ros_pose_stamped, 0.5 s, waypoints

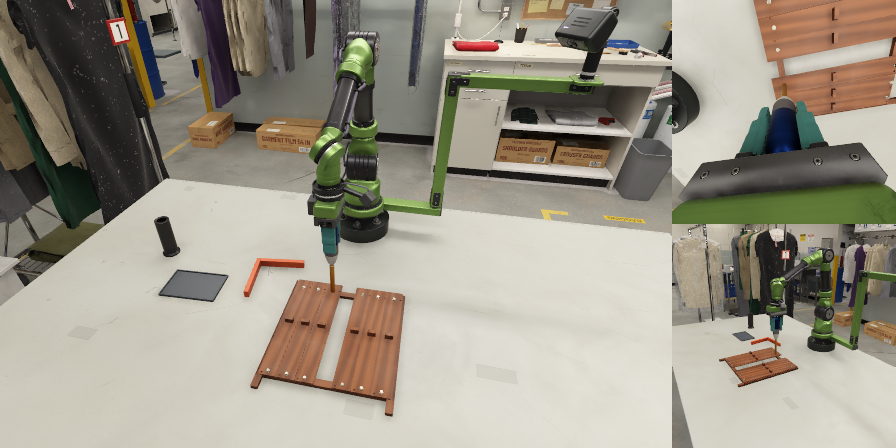R 307 -13 162, 2 2 -100, 100 3 2, 34. Camera 987 174 691, -80 -21 -56, -24 97 -2
pose: {position: {x: 0.3073, y: -0.0127, z: 0.1623}, orientation: {x: -0.697, y: -0.716, z: -0.014, w: 0.003}}
gripper: {position: 0.0339}

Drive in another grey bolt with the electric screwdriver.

pose: {position: {x: 0.3074, y: -0.0127, z: 0.1603}, orientation: {x: -0.698, y: -0.716, z: -0.009, w: 0.006}}
gripper: {position: 0.0241}
